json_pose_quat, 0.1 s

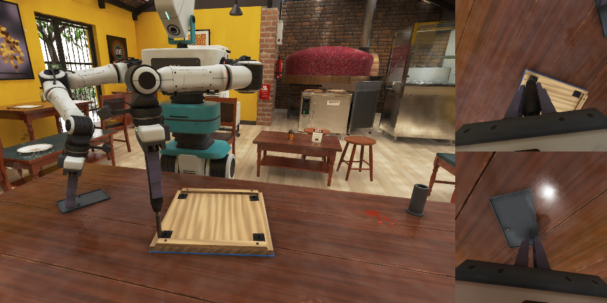R 499 -233 24, 16 -21 -97, 79 61 0, 10. L 586 138 160, -1 2 -100, -77 -64 0, 30. Base. Camera 1078 443 440, -92 -23 -31, -24 97 1
{"right": {"position": [0.499, -0.233, 0.024], "rotation": [0.117, 0.436, 0.890, -0.059], "gripper": 0.010}, "left": {"position": [0.586, 0.138, 0.160], "rotation": [0.006, -0.905, 0.425, 0.009], "gripper": 0.030}, "base": [0.000, 0.000, 0.000]}

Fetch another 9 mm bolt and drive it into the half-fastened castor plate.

{"right": {"position": [0.502, -0.237, 0.032], "rotation": [0.084, 0.438, 0.894, -0.042], "gripper": 0.013}, "left": {"position": [0.586, 0.138, 0.154], "rotation": [0.006, -0.906, 0.424, 0.010], "gripper": 0.000}}
